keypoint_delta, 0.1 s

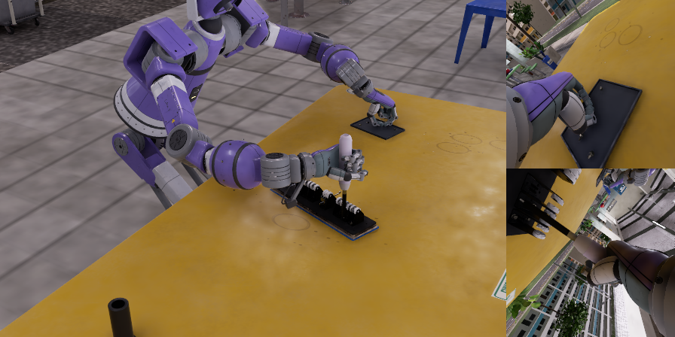R 248 733 1323, 92 1 -39, 39 0 92, 0, tips 35 65 102, 21 40 65, 6 40 65, -10 38 59. L 392 907 1925, 4 100 0, -99 3 -16, 0, tips 18 -41 106, 19 -54 108, 7 -45 63, -10 -43 56. Base. Camera 905, -2 48 88, 100 3 0

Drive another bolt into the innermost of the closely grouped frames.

R500500500500502500500502500t500501500i501507494m499508494r500507496 L501502500498500501498500501t501496498i501503498m500500501r500500500 B500500500
